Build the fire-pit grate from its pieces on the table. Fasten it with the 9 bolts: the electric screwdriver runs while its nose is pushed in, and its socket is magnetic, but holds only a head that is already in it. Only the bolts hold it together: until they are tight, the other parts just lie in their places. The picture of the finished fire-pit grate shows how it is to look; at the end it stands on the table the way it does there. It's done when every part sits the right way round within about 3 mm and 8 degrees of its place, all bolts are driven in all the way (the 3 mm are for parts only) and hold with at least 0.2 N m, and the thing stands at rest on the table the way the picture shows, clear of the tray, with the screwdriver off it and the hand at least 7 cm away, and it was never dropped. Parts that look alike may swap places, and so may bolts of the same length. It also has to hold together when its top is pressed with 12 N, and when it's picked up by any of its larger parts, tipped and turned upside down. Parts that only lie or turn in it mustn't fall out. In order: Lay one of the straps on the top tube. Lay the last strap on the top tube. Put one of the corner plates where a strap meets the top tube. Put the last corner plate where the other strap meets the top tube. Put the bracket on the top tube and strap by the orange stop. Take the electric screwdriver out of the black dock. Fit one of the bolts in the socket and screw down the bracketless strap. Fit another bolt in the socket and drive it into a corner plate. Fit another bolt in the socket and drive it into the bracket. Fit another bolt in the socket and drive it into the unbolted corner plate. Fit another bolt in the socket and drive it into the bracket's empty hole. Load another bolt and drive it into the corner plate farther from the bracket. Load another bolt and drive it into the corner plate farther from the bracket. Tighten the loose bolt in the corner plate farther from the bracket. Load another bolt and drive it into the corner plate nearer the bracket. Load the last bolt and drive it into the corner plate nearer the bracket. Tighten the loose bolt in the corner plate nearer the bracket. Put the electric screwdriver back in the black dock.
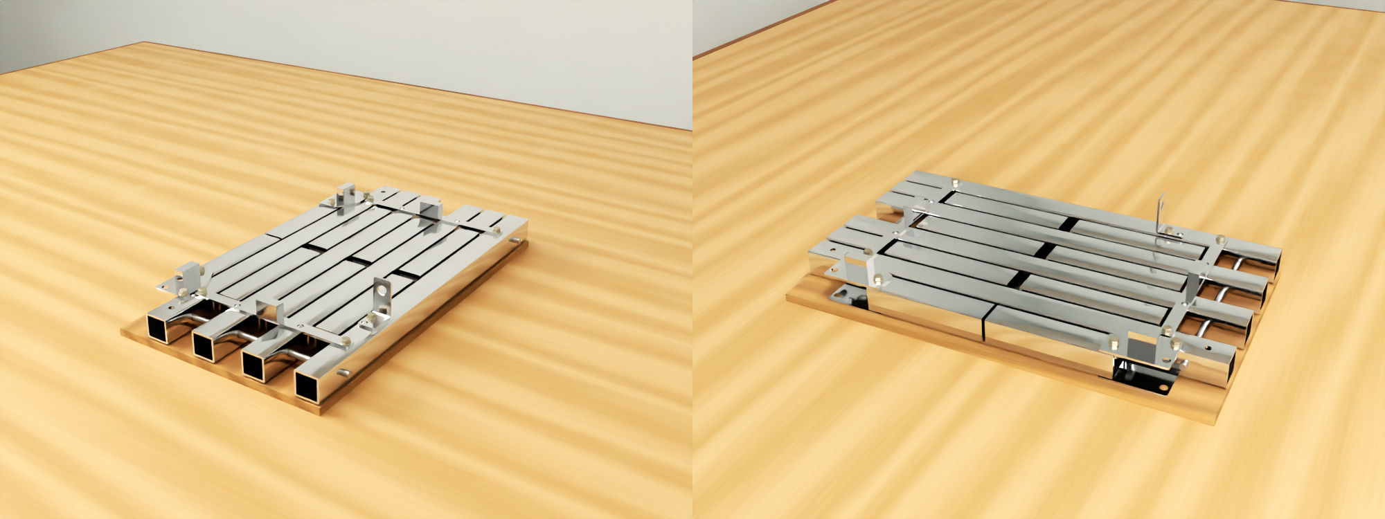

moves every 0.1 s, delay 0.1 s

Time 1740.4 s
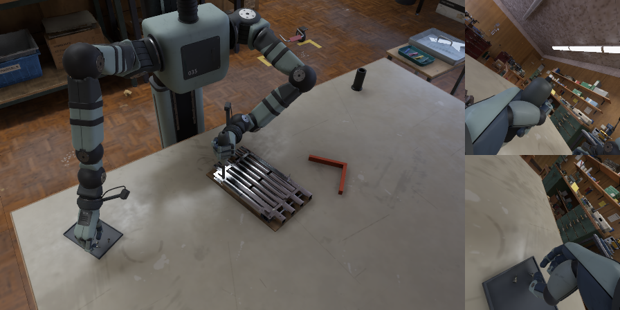C545 R410732387500600500480500402004t515527590i515552592m505536562r491534555e417621443 L488694441416488446445510583000t531445586i516472562m505473561r493476557e564676509

L500495502r499488489
L500495501
L500494501m499490485
L500493502
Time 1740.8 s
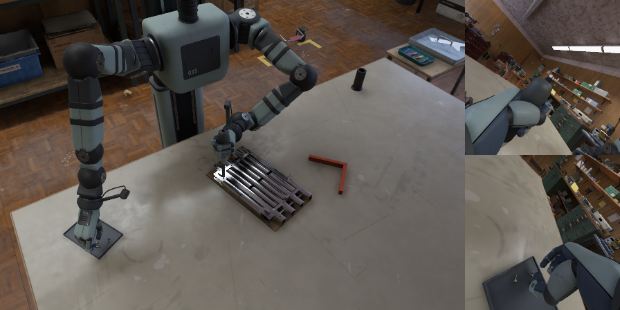C545 R410732387500600500480500402004t515527590i515552592m505536562r491534555e417621443 L488692441416488446445510583000t531445586i516472562m505473561r493476557e564674510

L500494502
hold
hold
Lm500490485
hold
Lt498494495
Lm501490485
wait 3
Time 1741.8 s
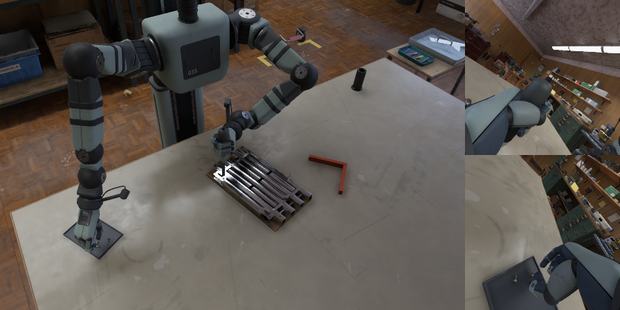C545 R410732387500600500480500402004t515527590i515552592m505536562r491534555e417621443 L488691441416488446445510583000t530445585i516472562m504473561r493476557e565674510

hold
Lt498495497
hold
Lt498495498
hold
hold
hold
hold
hold
hold
hold
hold
hold
Lm500490485
hold
hold
hold
hold
hold
Lt497494496
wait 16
Lm499490485
hold
Lt498494496
hold
hold
Lm500490485
hold
Lm501490485
hold
hold
hold
hold
Lr498488489
hold
hold
Lt498493497
Lr499488489
hold
hold
hold
hold
hold
hold
Lr499488489
Lt497493495
hold
hold
hold
Lt498493495
hold
hold
hold
hold
hold
Lt497494496m500490485
hold
Lt497494497
hold
hold
hold
hold
Lt498494496
hold
Li503491482
hold
hold
hold
hold
Li502491482r500488489
hold
hold
Lr499488489
hold
hold
hold
Lt497495497
Lr498488489
hold
hold
hold
Li501491482
hold
hold
hold
hold
hold
hold
Li502491482
hold
hold
hold
hold
Lt498494497
hold
hold
hold
Lr499488488
hold
hold
Lt498494496i503491482
hold
hold
hold
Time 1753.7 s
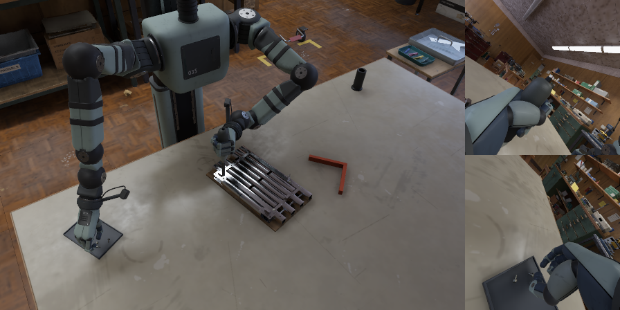C545 R410732387500600500480500402004t515527590i515552592m505536562r491534555e417621443 L488691441416488446445510583000t531445585i517472562m505473561r493476557e565674510

hold
Lt498494496
Lr499488489
Li502491482
hold
hold
hold
hold
hold
hold
hold
hold
Li501491482
hold
hold
Lt497494497
hold
hold
hold
hold
hold
hold
Li502491482
hold
Lt497493496
hold
hold
hold
hold
Lt498493495
hold
hold
hold
hold
hold
hold
hold
Li503491482
Lt498494496
hold
hold
hold
hold
hold
Li502491482
hold
hold
hold
hold
hold
hold
hold
hold
hold
Li501491482
hold
hold
hold
hold
hold
hold
hold
Li502491482
hold
hold
Lr499488490
hold
hold
Lr499488489
hold
hold
hold
hold
hold
Lt497494497
hold
hold
Lr499488488
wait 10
Lt498494496
hold
hold
Li503491482
hold
hold
hold
hold
hold
Li502491482r498488489
hold
hold
hold
hold
Lr499488489
hold
hold
hold
hold
hold
hold
hold
Li501491482
Lr499488489
R500499501
R500504501500501500500
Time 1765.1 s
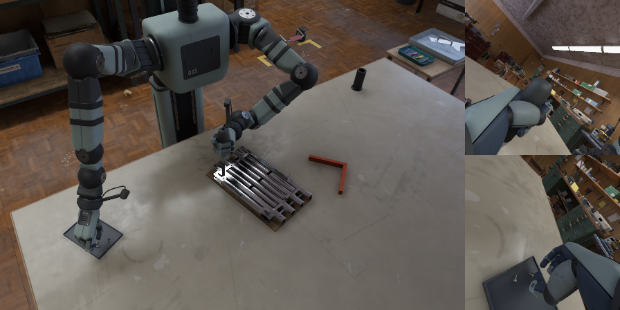C545 R410732387500600500480500402004t515527590i515552592m505536562r491534555e417621443 L488691441416488446445510583000t531445585i516472562m505473561r493476557e565674510

R500509501500503500500
R500511501500503500500
R500511501500502500500
R500509501
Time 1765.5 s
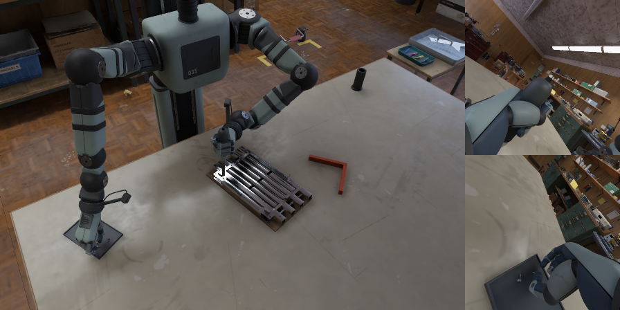C545 R410736387500600501477500403004t515527590i515552592m505536562r491534555e417624441 L488691441416488446445510583000t531445585i516472562m505473561r493476557e565674510

R500506501500501500500 Li502491482
R500502501
hold
Rt500502500i500499500
Rt499505500i500495500
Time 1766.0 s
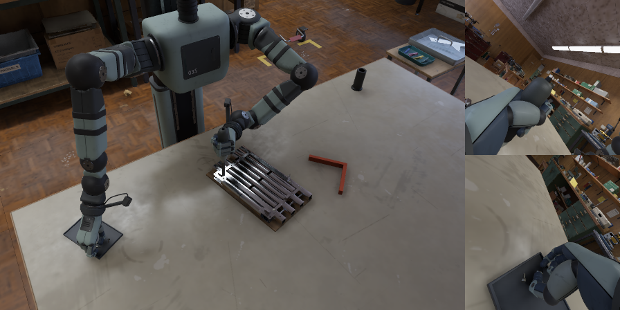C545 R410738387500600501476500403004t515528590i515552591m505536562r491534555e417626440 L488691441416488446445510583000t531445585i516472562m505473561r493476557e565674510

hold
hold
Rt500502500i500495500
Rt501502500i501495500
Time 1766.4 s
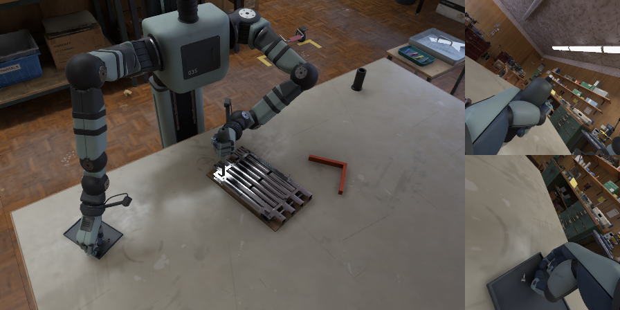C545 R410738386500600500476500403000t514532590i515548592m505536562r491534555e417626440 L488691441416488446445510583000t531445585i516472562m505473561r493476557e565674510

Rt501503500i501495500
Rt500503500
Rt500499500i500499500
Rt500502498i500497498m500500499r500500499
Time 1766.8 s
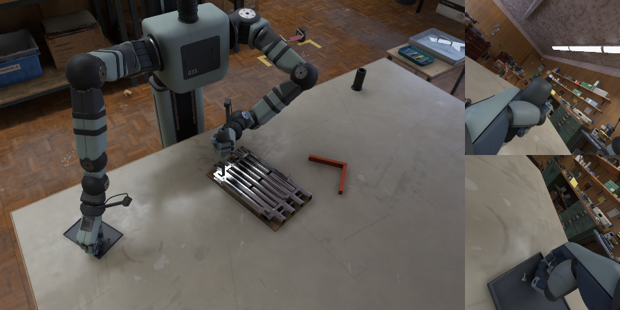C545 R410738387500600501476501403000t514533591i516544592m505536562r491534555e417626440 L488691441416488446445510583000t531445585i516472562m505473561r493476557e564674510

Rt501503497i501496497m500500497r500500497
hold
Rt501504498i501496498m500500497
R500498501m500500497r500500498
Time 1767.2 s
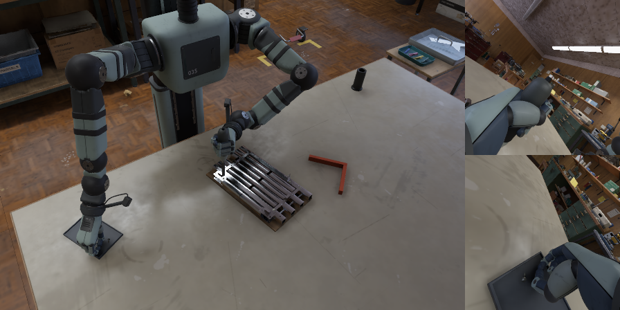C545 R410738387500600501476501403000t515533590i517544591m505536560r491534553e417626440 L488691441416488446445510583000t531445585i516472562m505473561r493476557e565674510

R500496501r500500498
R500494501m500500497r500500498
R500493501r500500498
R500491501m500500497r500500498 Li503491482
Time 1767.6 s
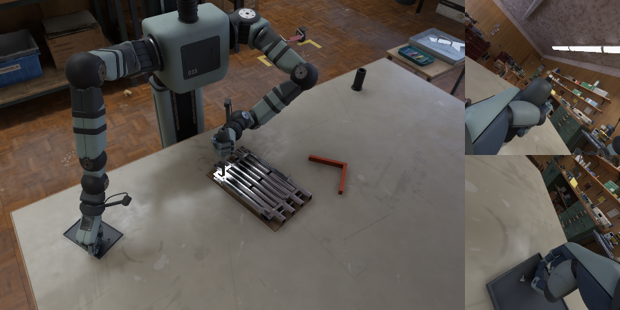C545 R410737387500600501476501403000t515533590i517544592m505536556r492534550e417625440 L488691441416488446445510583000t531445585i516472562m505473561r493476557e565674510

R500491502r500501498
R500494502m500501498
Rr500501499
Rr500501499 Lr500488489
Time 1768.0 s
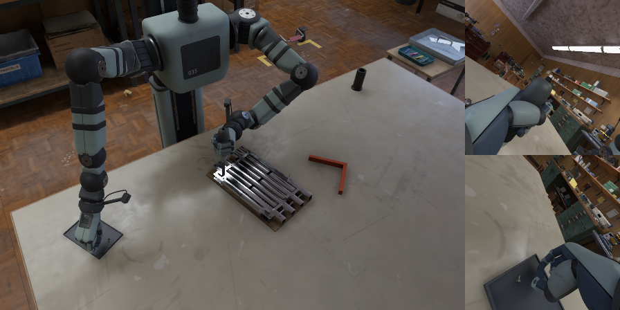C545 R410735387500600501476501403000t515533590i517544592m505537554r491536548e417623441 L488691441416488446445510583000t531445585i516472562m505473561r493476557e565674510

hold
Li502491482
Lr499488489
hold
hold
hold
hold
Lr498488489
hold
hold
hold
hold
hold
Li501491482
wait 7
Li502491482
hold
hold
hold
R501498502
R505494506499495500500 L500493497502500501500
R511490512499489500500 L500486490505500503500
R517491518499483500500 L500489477509499508500
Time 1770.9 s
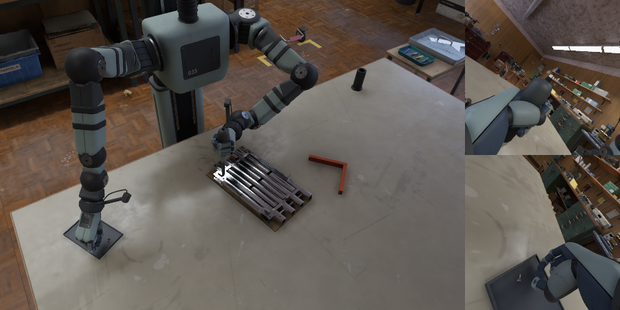C545 R412733389500600500483500401000t515533590i517544592m505537554r491536548e417621443 L488689439417488446445506583000t531445585i516472562m505473561r493476557e565671509

R520495521499477501500 L500500465514498513500
R521499522499473501500e489497505 L500510459519498517500
R521500522500471500500 L500515461521498519500
R520500521500470500500 L500519466522498519500
